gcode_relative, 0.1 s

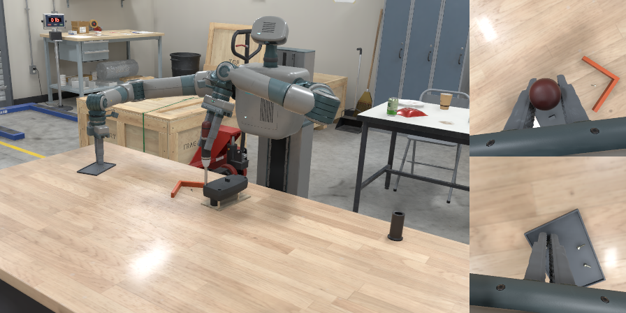R 575 -518 18, 0 0 -100, 31 95 0, 6. L 618 94 226, 33 -11 -94, -35 -94 -1, 33. Camera 1917 1129 730, -78 -54 -31, -58 81 3

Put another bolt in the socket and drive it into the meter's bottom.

T1 G91 G1 X0.2 Y0.8 Z-0.3 A0.0 B0.0 C0.0 S0.0
T2 G91 G1 X0.0 Y0.0 Z0.0 A0.0 B0.0 C0.0 S15.3
